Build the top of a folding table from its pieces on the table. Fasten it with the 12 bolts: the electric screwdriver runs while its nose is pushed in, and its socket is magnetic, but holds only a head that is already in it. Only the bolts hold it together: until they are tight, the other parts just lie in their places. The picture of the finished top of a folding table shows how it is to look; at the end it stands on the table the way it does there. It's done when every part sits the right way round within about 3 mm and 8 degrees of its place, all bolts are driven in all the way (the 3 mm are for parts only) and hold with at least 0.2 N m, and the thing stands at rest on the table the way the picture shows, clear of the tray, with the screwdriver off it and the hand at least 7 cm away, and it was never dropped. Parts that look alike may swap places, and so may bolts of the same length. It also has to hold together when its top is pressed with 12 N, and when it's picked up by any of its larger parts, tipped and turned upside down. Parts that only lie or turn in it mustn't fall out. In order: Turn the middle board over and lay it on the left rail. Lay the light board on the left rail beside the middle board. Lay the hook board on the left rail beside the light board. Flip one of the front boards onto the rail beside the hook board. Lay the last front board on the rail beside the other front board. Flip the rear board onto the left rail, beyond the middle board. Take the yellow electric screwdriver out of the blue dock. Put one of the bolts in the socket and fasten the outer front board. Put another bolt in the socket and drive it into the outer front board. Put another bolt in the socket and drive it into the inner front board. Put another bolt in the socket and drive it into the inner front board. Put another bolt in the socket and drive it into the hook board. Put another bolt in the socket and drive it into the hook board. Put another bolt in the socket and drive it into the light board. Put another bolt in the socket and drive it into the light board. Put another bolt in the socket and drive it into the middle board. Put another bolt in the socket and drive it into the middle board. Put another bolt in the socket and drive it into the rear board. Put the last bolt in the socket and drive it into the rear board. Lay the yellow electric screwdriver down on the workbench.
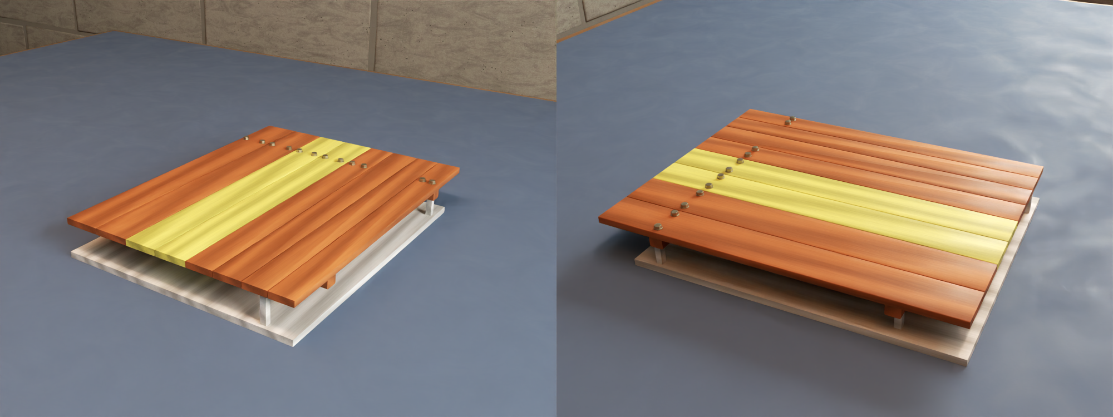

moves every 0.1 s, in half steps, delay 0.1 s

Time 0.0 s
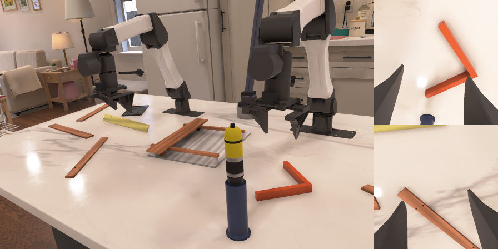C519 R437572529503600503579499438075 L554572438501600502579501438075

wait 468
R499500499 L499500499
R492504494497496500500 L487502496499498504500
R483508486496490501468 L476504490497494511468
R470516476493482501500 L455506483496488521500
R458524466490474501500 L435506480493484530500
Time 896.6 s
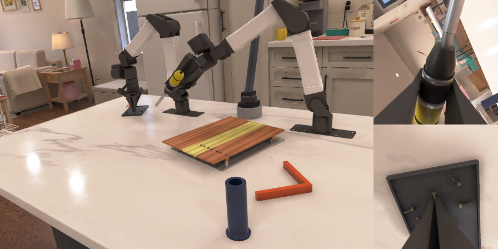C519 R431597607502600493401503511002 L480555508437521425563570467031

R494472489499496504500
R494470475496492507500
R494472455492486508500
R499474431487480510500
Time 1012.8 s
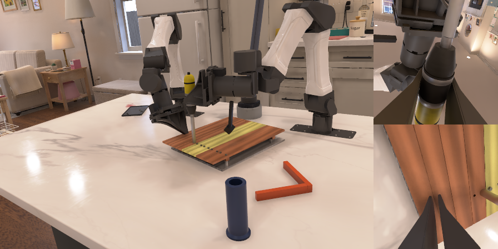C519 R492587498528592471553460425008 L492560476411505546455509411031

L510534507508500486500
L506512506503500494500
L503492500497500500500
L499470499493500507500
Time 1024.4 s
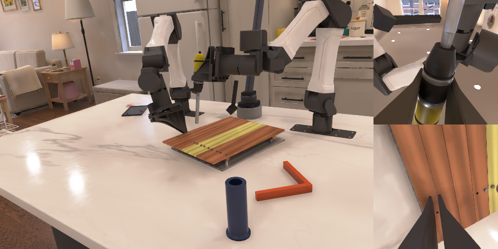C519 R490586500528592472551461424008 L501547495418503557444486419031

R424482543503522506500 L524486603458522542500
R417494555506524506500 L513488600456524547500
R414502564507526504500 L497490599455526551500
R417506572507528504500 L482488598456526555500
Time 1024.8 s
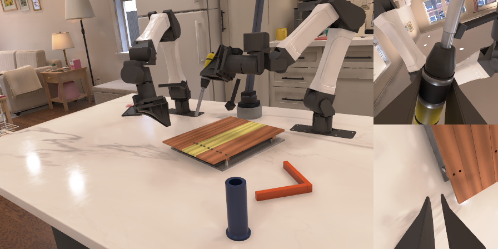C519 R475582507520593469541463417014 L508550516428504569436456437031

R421506579507528504500 L465490598460524557500
R427506585508528503500 L452492596466524557500
R429508591508530503500 L442490592470522555500
R431508595508530503500 L438486588475520554500
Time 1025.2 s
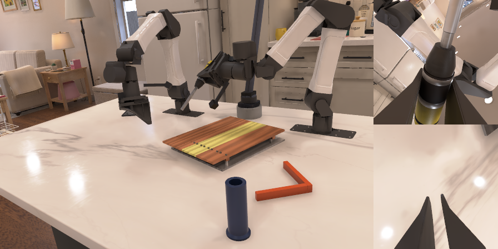C519 R459583521512595470524468408014 L504557536441507580441428463031

R435508599510532501500 L439480578480516551500
R439508598510532501500 L443476565487514547500
R449508599510532499500 L456470547492510540500
R456506603510532499500 L466464534497506534500
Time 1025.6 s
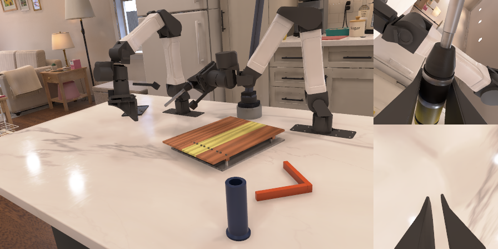C519 R445585539504596473504473404014 L494563551450509586453414482031

R463504605510534499500 L477454520499504530500
R468504606510536499500
R472504608511536497500 L487446504
R477504610510536496500
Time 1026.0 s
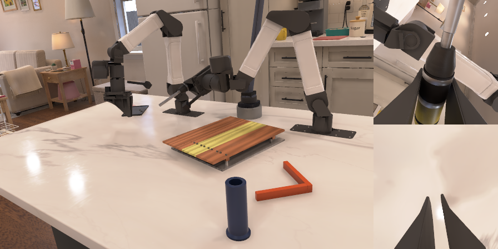C519 R436586559498598479480479404014 L491566555452509587457411486031

R487504612508536494500
R494504613510536493500
R502504612508538492500
R507504612508538492500
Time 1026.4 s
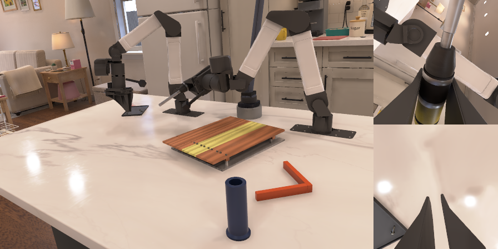C519 R432587581496599486456486412014 L491566555452509587457411486031

R513504609507538490500
R517506602507534490500
R517510588506530492500
R517514574504524493500
